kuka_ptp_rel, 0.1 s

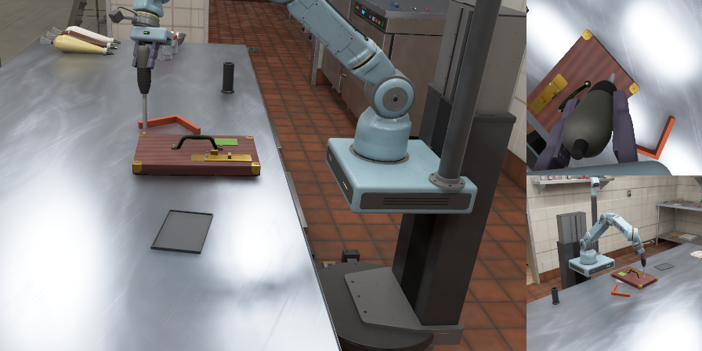R joints 3 44 -12 61 12 88 75, 717 -14 234, 18 44 -88, 85 -51 -9, 34. Torso joints 430. Base. Camera 579 1364 586, -13 -89 -43, -99 11 7

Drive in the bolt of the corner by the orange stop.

PTP_REL {A1 -0.35, A2 -0.16, A3 -0.91, A4 0.89, A5 -1.00, A6 -1.69, A7 -0.18}
GRIP(0.0)
